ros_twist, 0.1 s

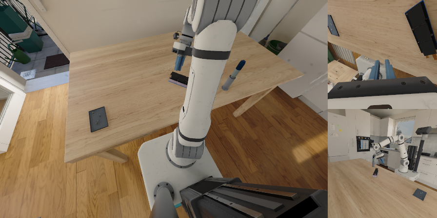R 441 -127 957, -32 37 -87, 18 -88 -44, 14. Base. Camera -13 126 1379, 48 -18 -86, -35 -94 0

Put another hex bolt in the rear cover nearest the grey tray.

twist: {linear: {x: 0.018, y: 0.204, z: -0.039}, angular: {x: 0.43, y: -0.01, z: 0.93}}
gripper: {position: 0.014}
cmd_vel: {linear: {x: 0.000, y: 0.000}, angular: {z: 0.00}}
